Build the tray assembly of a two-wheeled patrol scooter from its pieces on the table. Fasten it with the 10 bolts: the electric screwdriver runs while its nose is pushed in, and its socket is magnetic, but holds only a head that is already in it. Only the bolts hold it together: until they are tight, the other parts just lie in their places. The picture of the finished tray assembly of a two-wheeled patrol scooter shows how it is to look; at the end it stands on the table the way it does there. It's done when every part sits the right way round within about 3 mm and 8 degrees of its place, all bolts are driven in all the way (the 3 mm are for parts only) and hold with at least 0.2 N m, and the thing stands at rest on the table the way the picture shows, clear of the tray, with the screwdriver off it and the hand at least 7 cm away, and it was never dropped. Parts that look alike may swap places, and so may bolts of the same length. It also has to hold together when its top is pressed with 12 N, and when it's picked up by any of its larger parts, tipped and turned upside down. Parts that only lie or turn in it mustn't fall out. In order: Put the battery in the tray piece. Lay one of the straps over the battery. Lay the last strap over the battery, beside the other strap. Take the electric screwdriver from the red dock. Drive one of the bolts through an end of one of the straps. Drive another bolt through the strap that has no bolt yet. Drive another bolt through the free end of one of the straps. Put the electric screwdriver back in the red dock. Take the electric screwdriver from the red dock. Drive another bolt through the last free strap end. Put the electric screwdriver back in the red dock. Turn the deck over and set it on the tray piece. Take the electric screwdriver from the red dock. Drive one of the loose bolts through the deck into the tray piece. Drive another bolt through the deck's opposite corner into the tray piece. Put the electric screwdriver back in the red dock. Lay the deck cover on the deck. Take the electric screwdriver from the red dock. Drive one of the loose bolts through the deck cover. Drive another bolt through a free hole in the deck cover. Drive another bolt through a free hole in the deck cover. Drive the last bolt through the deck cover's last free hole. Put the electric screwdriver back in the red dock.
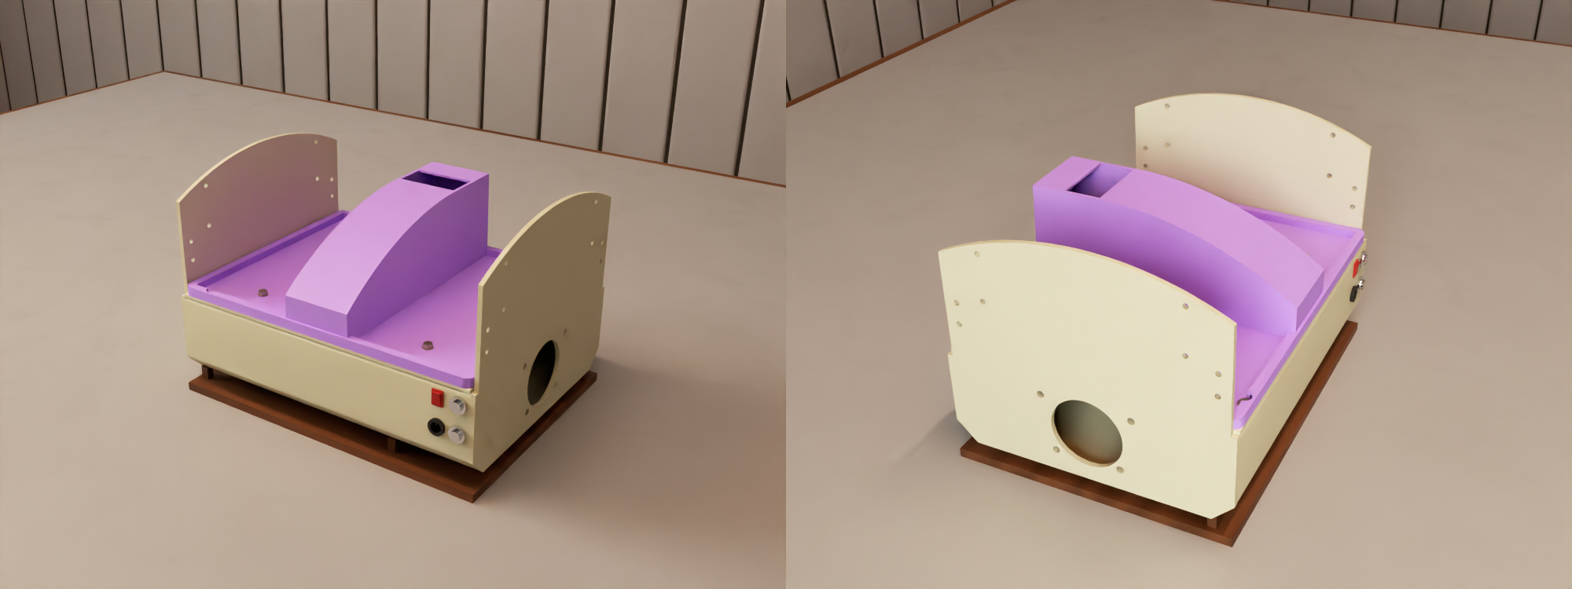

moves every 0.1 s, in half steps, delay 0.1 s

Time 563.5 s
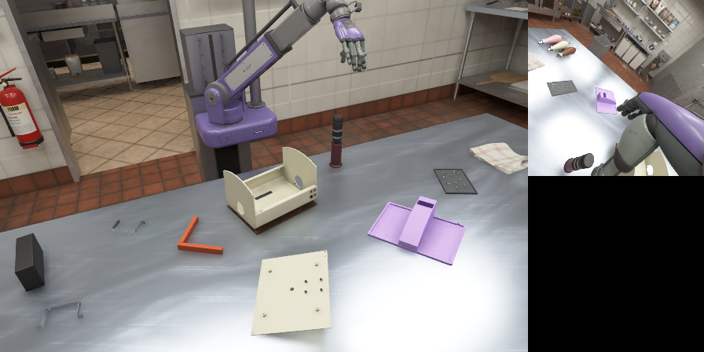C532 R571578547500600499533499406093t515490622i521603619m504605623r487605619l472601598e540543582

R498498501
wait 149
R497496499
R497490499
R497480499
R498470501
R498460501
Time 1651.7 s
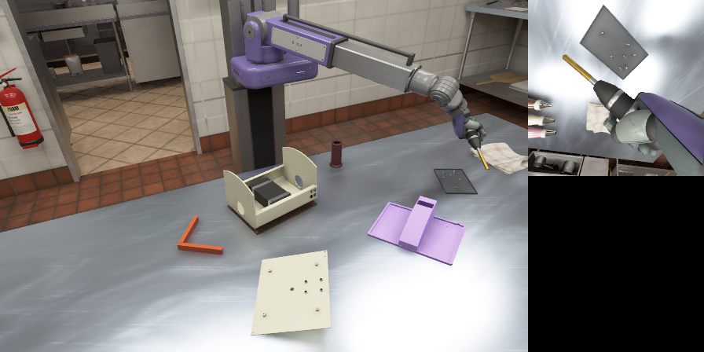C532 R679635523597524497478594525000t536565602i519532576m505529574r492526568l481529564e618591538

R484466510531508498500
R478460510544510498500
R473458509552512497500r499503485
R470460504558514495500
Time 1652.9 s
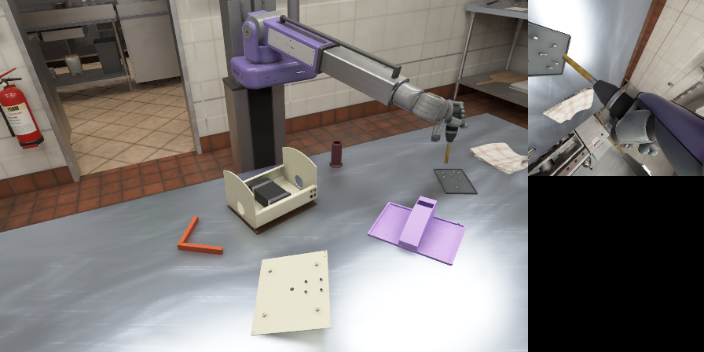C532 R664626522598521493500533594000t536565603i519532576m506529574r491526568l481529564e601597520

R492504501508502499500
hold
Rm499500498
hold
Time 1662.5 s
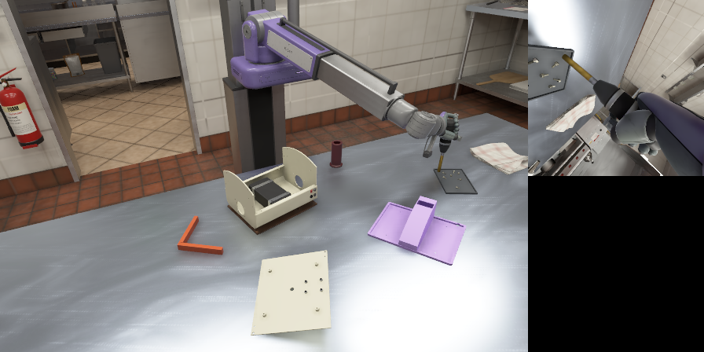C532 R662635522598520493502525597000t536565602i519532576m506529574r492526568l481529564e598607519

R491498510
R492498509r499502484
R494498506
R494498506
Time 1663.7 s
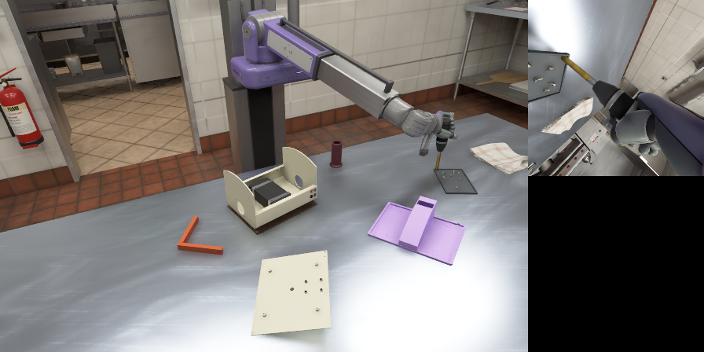C532 R660635525598519493501527596000t536565602i519532576m505529574r492526568l481529564e596607522

R492496507
R492496507
R490498508m500500499
R491498510
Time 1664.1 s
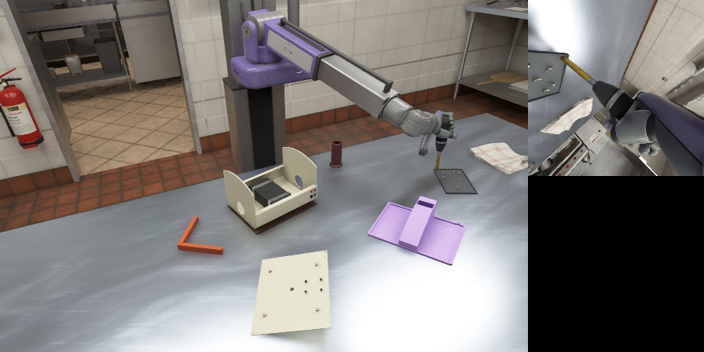C532 R659635525598518493501528596000t536565602i519532576m505529574r492526568l481529564e596607522

R491496510
R491496510
R490498508
R490498508m500499498
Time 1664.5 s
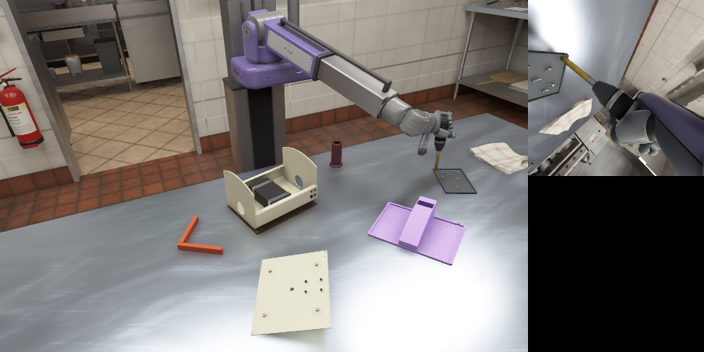C532 R659635526598518493501528596000t536565602i519532576m505529574r492526568l481529564e595607523

R491498510
hold
R491496510
R489498512
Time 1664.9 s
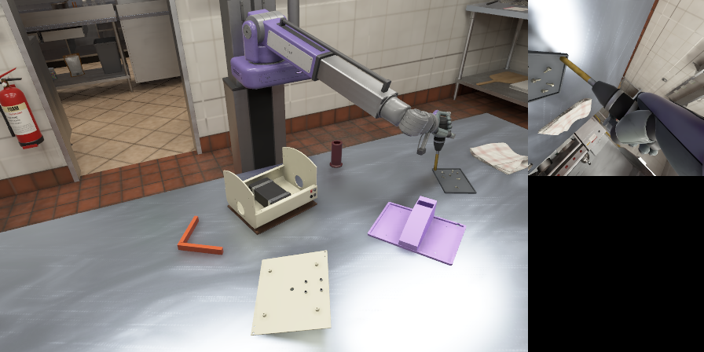C532 R658635526598518494501528596000t536565603i519532576m505529574r492526568l481529564e595607523

R486498515r500502486
R483496518
R480496522
R477498527i500499476
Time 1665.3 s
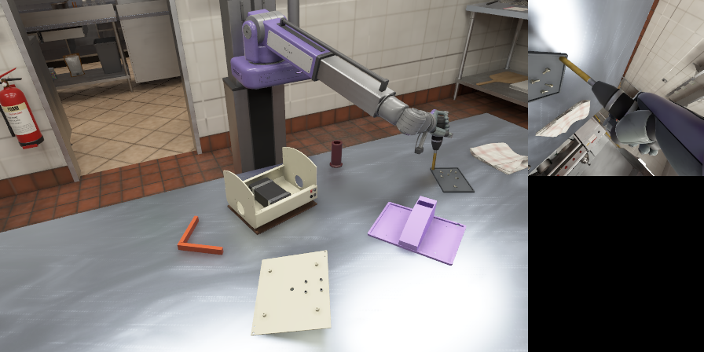C532 R656635529598518494501529596000t536564603i519531576m505529574r492526568l481529564e593607526

R474498530
R470498536m501500499
R469498538
R469498538
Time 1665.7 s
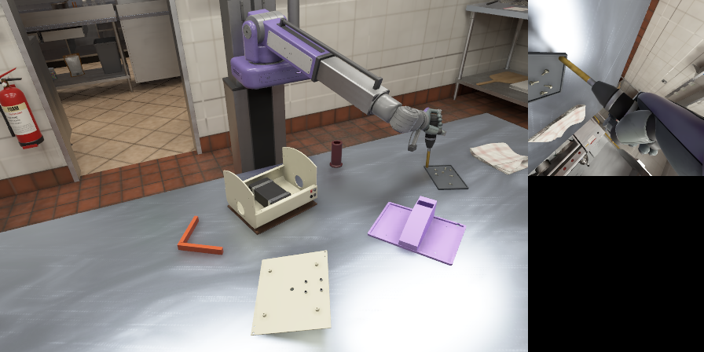C532 R652635534598518494501529596000t536564603i519531576m506529574r492526568l481529564e589607531

R470498536
R471498533
R476498529
R479498524
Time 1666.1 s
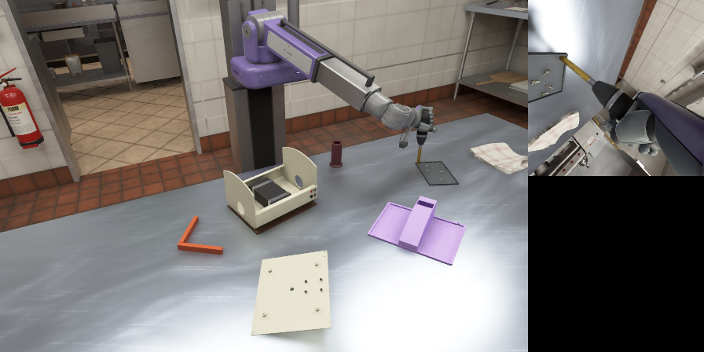C532 R648635540598518493501528596000t536564603i519531576m506529574r492526568l481529564e584606537

R483498518m500500498
R487498513m499500498
R495498504
R499498498
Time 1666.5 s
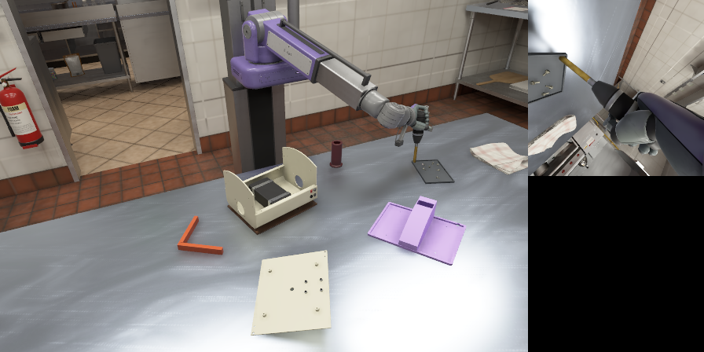C532 R646635542598519494501528596000t536564603i519531576m505529574r492526568l481529564e583606539

R503498495
R504496492r500502486
R504496492
R504496492
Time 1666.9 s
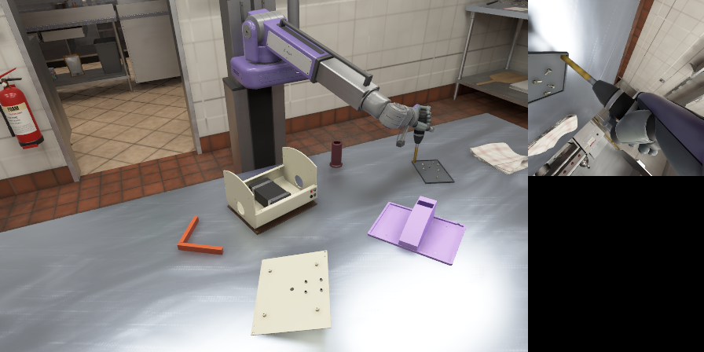C532 R647635540598520493501526597000t536565602i519532576m505529574r492526568l481529565e584606537

Ri501499476
hold
Rm501500499
hold
Ri500499476
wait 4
Rm499500498
hold
R496494501
R496490501
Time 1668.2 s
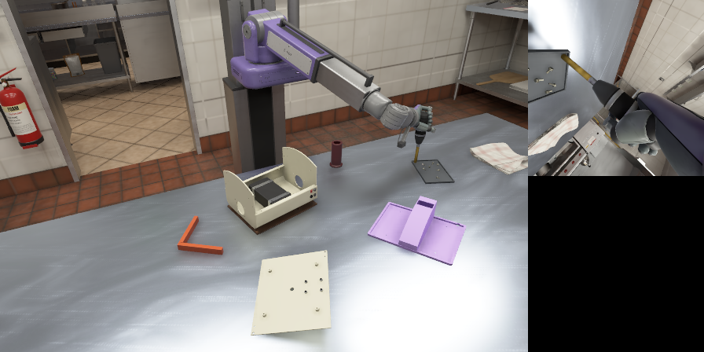C532 R648635540598520493502525597000t536565602i519532576m505529574r492526568l481529565e585607536

R499478503498500501500
R503464503494498502500
R511452507486496503500
R520448508473492503500r499502486
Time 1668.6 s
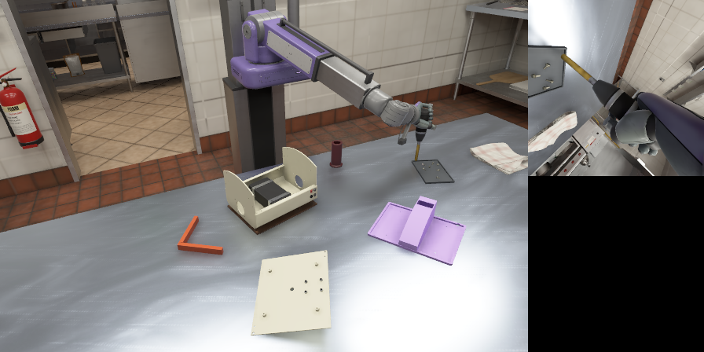C532 R648631540598520493501528596000t536565602i519532576m505529574r492526568l481529565e586600537

R531456511461490503500i499499476
R537472511449486505500l504501497
R542492511441484505500m501500498
R541508509438484504500i500499476
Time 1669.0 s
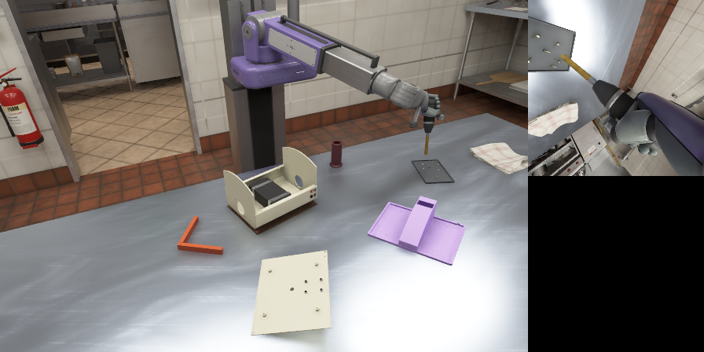C532 R655624542598521496492555583000t536565602i519532576m505529574r492526568l481529565e594589542

R540522505438484504500
R536532500439484506500t497510494
R532538495439486506500
R528538490443486507500
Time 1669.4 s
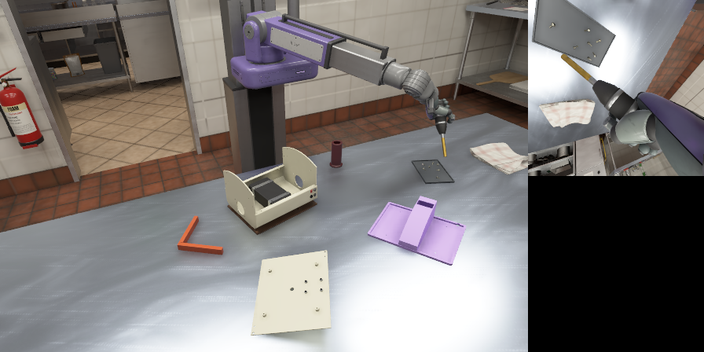C532 R664629542598522498482584552000t536565602i519532576m506529574r492526568l481529565e603589550

R522534490453490505500
R514526491467492503500m499500499
R504516494480496503500
hold
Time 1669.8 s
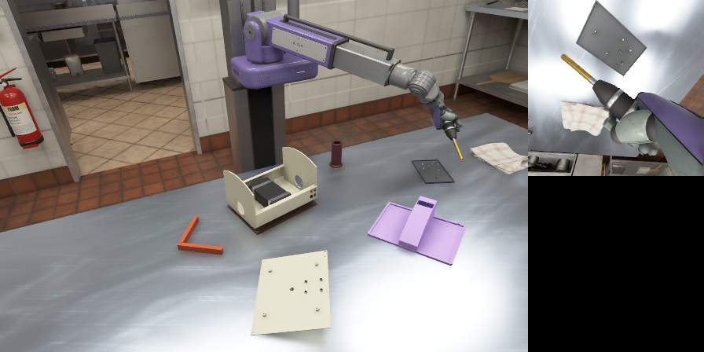C532 R668636540597523499478594524000t536565603i519532576m505529574r492526568l481529565e607592554

hold
R498496501
Rm500499498
hold
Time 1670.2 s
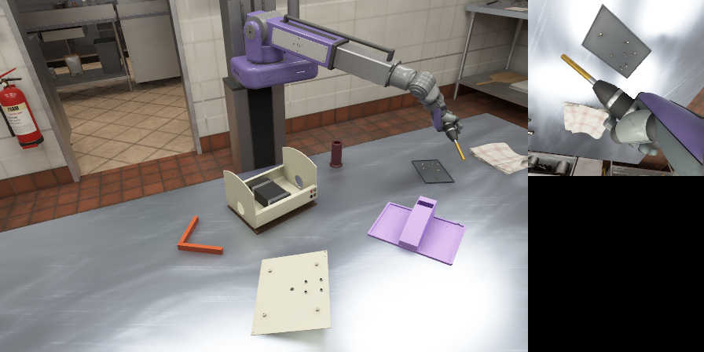C532 R669636540597524498477595522000t536565603i519532576m505529574r492526568l481529565e608592554

hold
R496496501498500501500t498510493m501500498
Ri501499476
Rr500502486
hold
Rm500500499
Ri500499476
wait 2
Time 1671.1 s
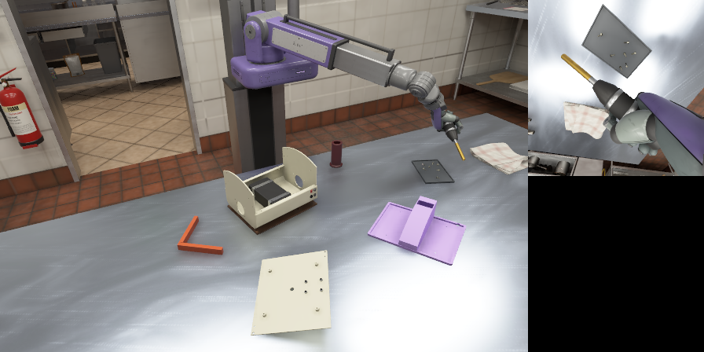C532 R668636540597524498477595522000t536565602i519532576m505529574r492526568l481529564e607592555

hold
Rl503502496
hold
Rm499500499
hold
hold
Rl504501497
hold
Rm500500498
hold
hold
hold
Rl504500497
Rm501500499
hold
Rr499502485
Ri499499476
hold
hold
Ri500499476
Rl503501497
hold
hold
hold
Rm499499498
hold
hold
Rl503502497
hold
Rm500500499
hold
Rm501500499
Rr500502486l504501497
hold
Ri501499476
hold
Rl504500497
hold
Ri500499476m500501498
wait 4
Rm499500499
Rl503501497
hold
hold
hold
Rm500499498
hold
Rm501499498
hold
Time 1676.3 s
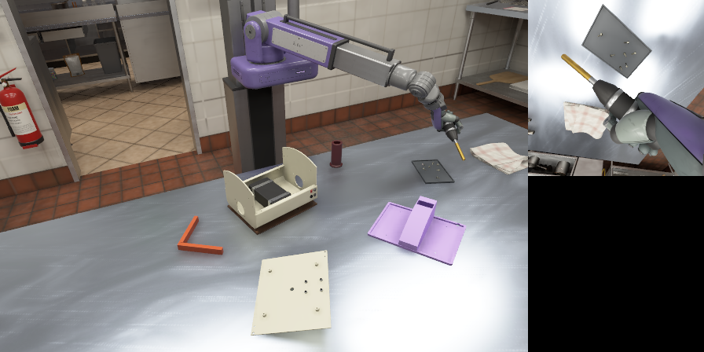C532 R668636540597524498477595522000t536565602i519532576m506528574r492526568l481528564e607592555

hold
R489500504499494503500m500500499l503502497
R477506508496486506500
R456514513493474511500t497510494l504502497
R437522519490464514500
R420528519489454517500
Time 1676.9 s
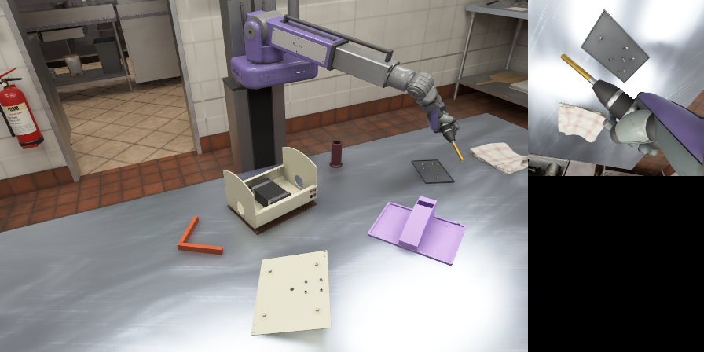C532 R663639542595528509471594516000t536565602i519532576m506529574r492526568l481529564e603593553

R406532517487446519500l504501496
R403532512486442522500
R401530506484440522500
R403528499484440522500i499499476
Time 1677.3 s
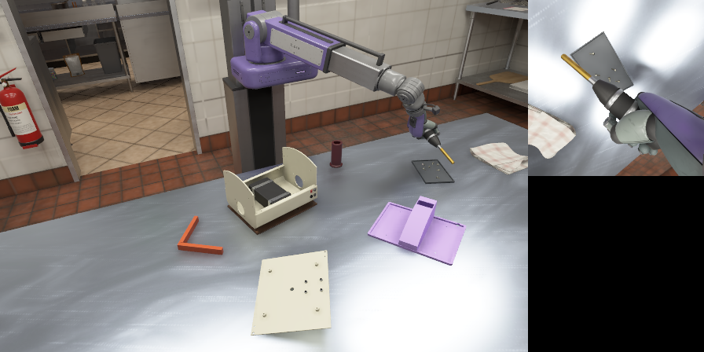C532 R645646546582541539457590495000t536565602i519532576m506529574r492526568l481529564e595594549

R403526495484442522500
R407526487486442522500l504500497
R409528482486442522500i500499476
R421528480487448519500
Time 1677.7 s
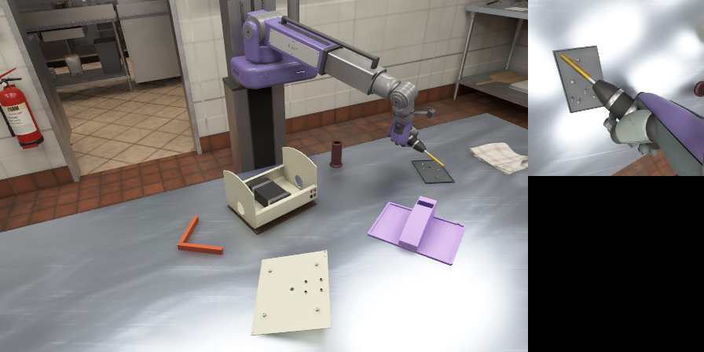C532 R625653545555556562453582468000t536565602i519532576m506529574r492526568l481529564e591596544

R435526484489458517500m500501499
R456522488491470511500
R473516490494482506500
R487508494495492504500m500500498
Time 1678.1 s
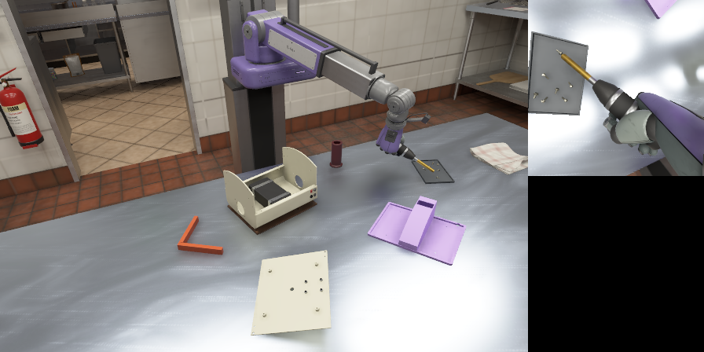C532 R613659543532564570456575451000t536565602i519532576m506529574r492526568l481528564e590599542

hold
Ri501499476
hold
Rl503501497
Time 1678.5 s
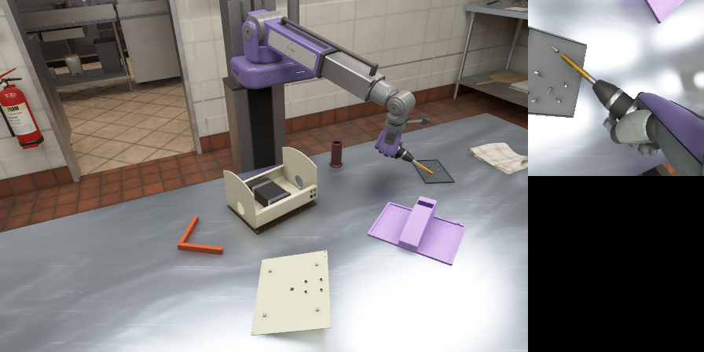C532 R612660542530565570456574450000t536565603i519532576m506529574r492526568l481528564e590599542

Rt498510494
hold
hold
R498496501497498499500t498510493
Ri500499476
Rm500499499
hold
R496496501
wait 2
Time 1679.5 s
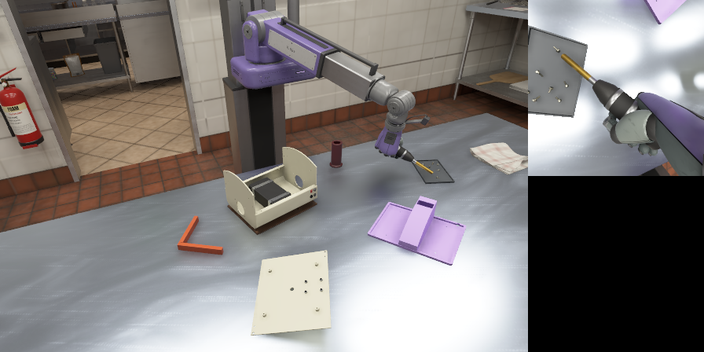C532 R612660542529565570456574449000t537565602i519532576m506529574r492526568l480529564e590599542

hold
Rm500500498
R498496501
hold
Rl503502497
hold
hold
Rt497510494
hold
Rl504501497
hold
Rl504500497
hold
Rm500501499
hold
Rl503501497
hold
hold
hold
Rm500500498
hold
hold
Rm500499499r500503485
hold
hold
hold
hold
Rm500500498
hold
hold
hold
hold
Rr499503486
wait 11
Rr500502485
hold
Rm500501499
hold
R498494501499502498500
R498492501501502497500
R500486500503504497500
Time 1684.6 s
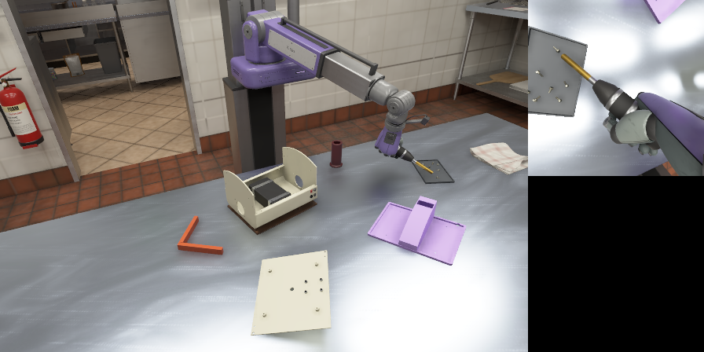C532 R612659542530565570456575450000t536565602i519532576m505529574r492526568l480529564e589599542

R500482500505504496500m500500499
R501478502508506493500
R503478501512508492500
R503478501512508492500
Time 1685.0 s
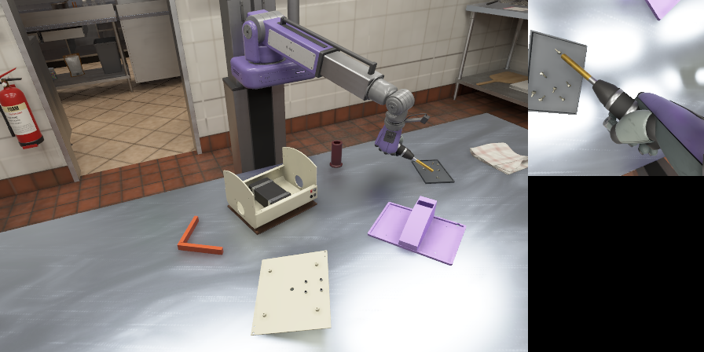C532 R613656543535559573457579456000t536565602i519532576m505529574r492526568l480529564e588598540

R503480501511510490500m500499498
R503484501513510489500t498510494
R503486501514510491500
R503490501514508491500
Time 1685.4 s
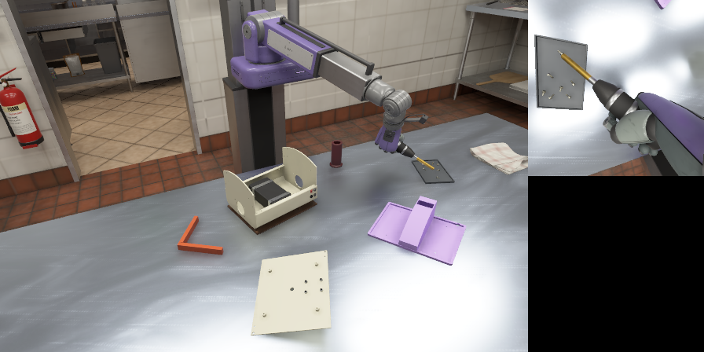C532 R614653543543551575460585466000t536565602i519531576m505529574r492526568l480529564e585597537

R503492501511510490500t498510493
R502496499513510489500l504500497
R500498500514510491500
R501502502512508492500m500500499
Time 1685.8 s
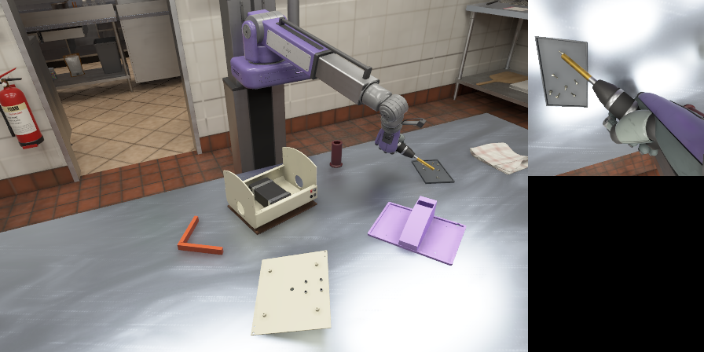C532 R616652543552539576464591478000t537565602i519531576m505529574r492526568l481528564e582600533

R503504501512508492500
R502504499510508492500
R499504498508508493500l503501497
R498504501505504496500r500503486
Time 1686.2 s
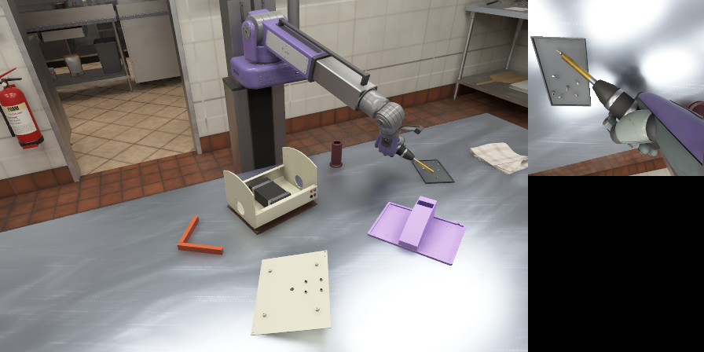C532 R616653543557531576467594487000t537565602i519531576m505529574r492526568l481528564e580603531

R498504501501502497500
R498502501
Rt497510494
hold
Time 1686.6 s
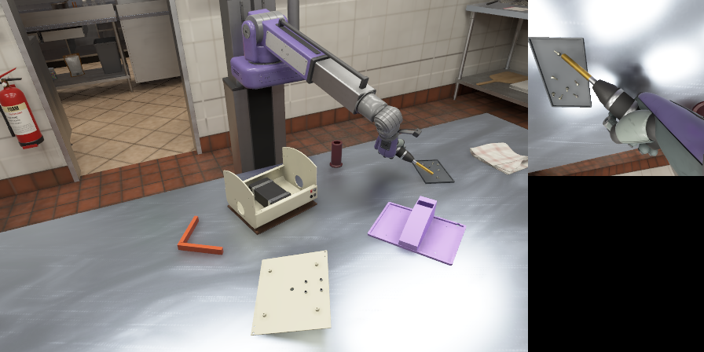C532 R617654543559528576469594489000t536565602i519531576m505529574r492526568l480529564e579606530

hold
Rl503502497
hold
hold
hold
hold
hold
Rl504501497
hold
hold
hold
Rr499502486
hold
Rl504500497
hold
Rl505501497
Rl504501497
Rr500502486
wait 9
Rm500501499
Rl504502498
hold
hold
hold
Rm500500499l503501497
Rl504501497
hold
Rm500499498
hold
hold
hold
hold
hold
Ri499499476
hold
hold
Ri500499476
Rm501500499
hold
hold
hold
Rm500500499
Rr499502485
hold
hold
Ri501499476m499500499
hold
hold
hold
Ri500499476
R498498501r500502485
R505502503501500502500
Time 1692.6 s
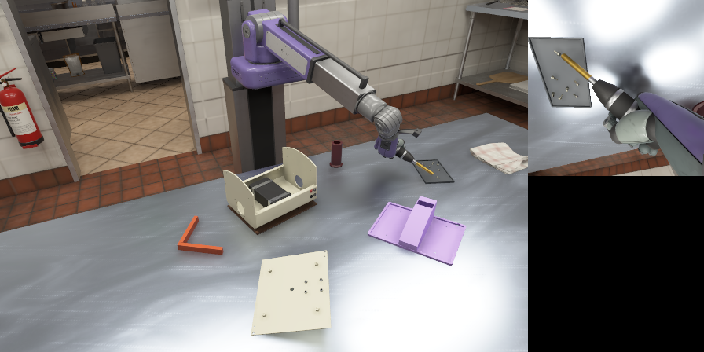C532 R617654543559528576469594489000t536565602i519531576m505529574r491526568l481529565e579606530

R510508503
R509512501
R506510500498498501500m501500499
R504506499
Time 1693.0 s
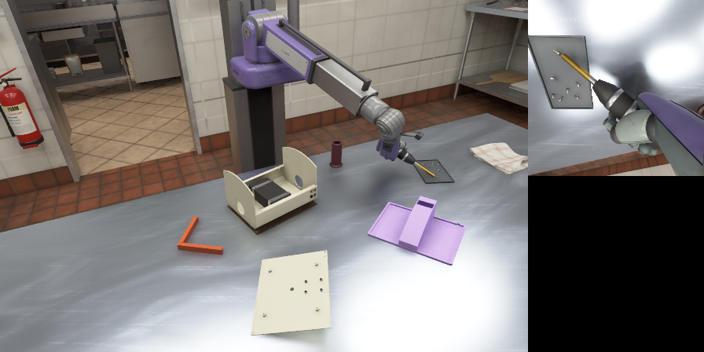C532 R619657543558528576468594490000t536565602i519531576m505529574r492526568l481529565e582608530

R505502496
R505500496
R509498495
R514496491
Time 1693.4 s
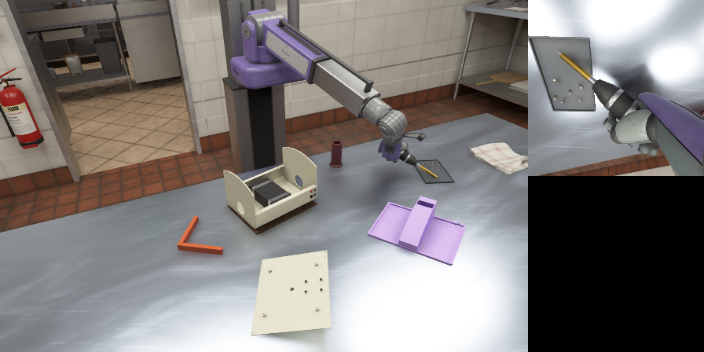C532 R620658542558529576468594489000t536565602i519531576m506529574r492526568l481529565e583609529

R519496487
R522496484m500499498
R524496483
R518496483500498500500
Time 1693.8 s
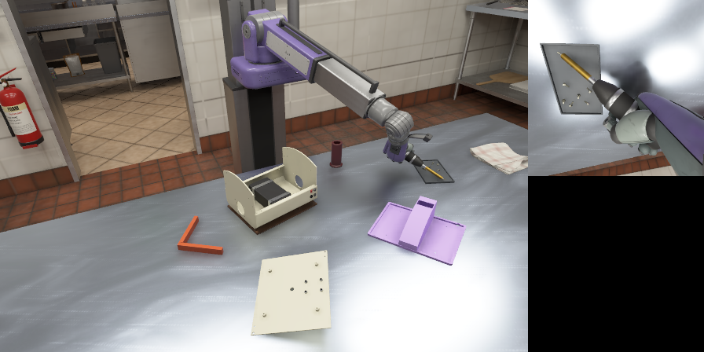C532 R625657539558529577468594489000t536565602i519531576m506529574r492526568l481529565e588609526

R509496484500494500500l504501496
R497496486500490500500m499500499
R491498486500486500500
R487498486498484501500
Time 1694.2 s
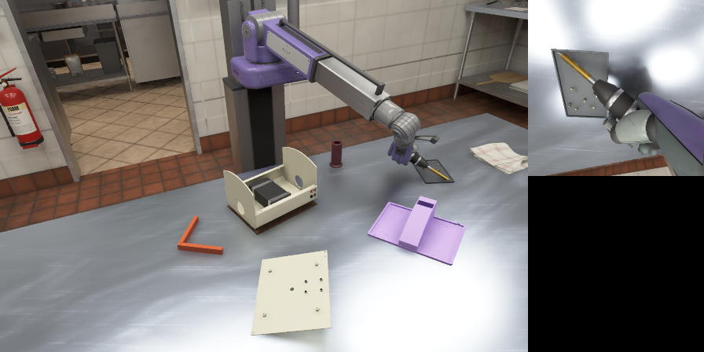C532 R626657536553528580469594488000t536565602i519531576m505529574r492526568l481529564e590609521

R487498486498484501500
R487496487500486500500
R490496489500488500500
R490498489498488501500m501500499
